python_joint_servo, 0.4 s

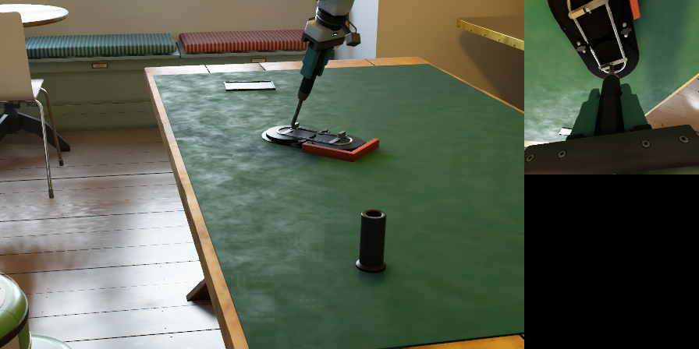R joints -54 74 112 98 112 93 4, 793 156 175, -21 31 -93, -82 -57 -1, 28. Torso joints 574. Base. Camera 330 -1610 578, 18 92 -34, 98 -19 0
arm.servo_j([-0.934, 1.292, 1.959, 1.710, 1.954, 1.620, 0.064])
arm.gripper.move(0.028)
torso.move(0.574)
base.move(0.000, 0.000, 0.000)

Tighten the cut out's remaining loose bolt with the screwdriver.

arm.servo_j([-1.134, 1.337, 1.929, 1.836, 1.955, 1.406, 0.451])
arm.gripper.move(0.000)
base.move(0.000, 0.000, -0.001)
